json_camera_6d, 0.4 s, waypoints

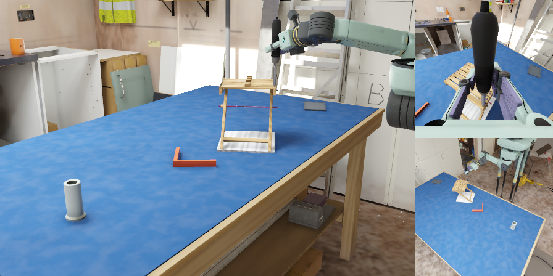R 220 -292 1488, -39 6 92, 91 -15 39, 28. Base. Camera 529, -1 -95 -32
{"arm": {"position": [0.220, -0.292, 1.488], "rotation": [-0.158, -0.987, -0.005, 0.909, -0.148, 0.391], "gripper": 0.028}, "base": [0.000, 0.000, 0.000]}

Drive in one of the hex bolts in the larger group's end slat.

{"arm": {"position": [0.220, -0.287, 1.489], "rotation": [-0.163, -0.987, 0.007, 0.908, -0.147, 0.392], "gripper": 0.001}, "base": [0.000, 0.000, 0.000]}
